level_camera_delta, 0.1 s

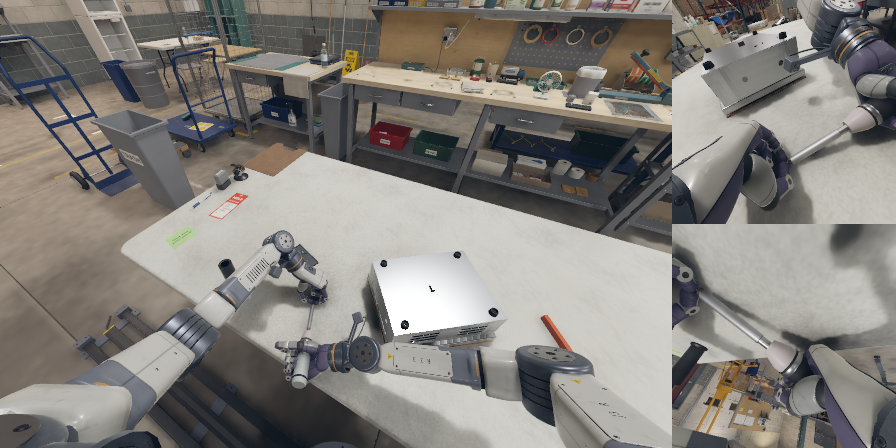R -139 646 228, -95 -23 20, -26 96 -14, 0, tips 16 41 123, 17 49 125, 6 42 76, -10 39 73, -22 38 71. L -68 711 377, -3 93 -37, -100 0 7, 0, tips 17 -40 106, 19 -53 108, 6 -44 64, -11 -42 57, -22 -41 52. Base. Camera 1467, 0 69 72, 100 0 0

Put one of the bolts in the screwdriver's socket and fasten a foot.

R502500505499500500500t508529485i507468481m500500496r500501493l501502489 L500502500500500500500t499497499i500504498m500500500r500500500l500500500 B500500500
